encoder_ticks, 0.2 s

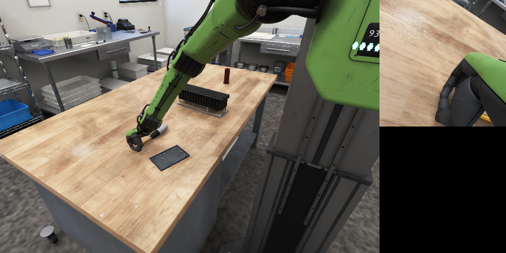R joints -43 45 49 -19 130, -22 -672 0, 6 -4 -100, -18 -98 2, 0, tips 17 38 106, 19 51 108, 6 44 65, -10 42 57. Torso joints 842. Base. Camera 493 -76 606, -72 -43 -54, -51 86 0
1553,2565,2607,1827,3529,0,17,38,106,19,51,108,6,44,65,-10,42,57,842,0,0,2048

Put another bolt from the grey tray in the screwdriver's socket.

1554,2565,2607,1826,3528,0,17,42,104,20,47,105,6,44,66,-10,42,57,842,0,0,2048
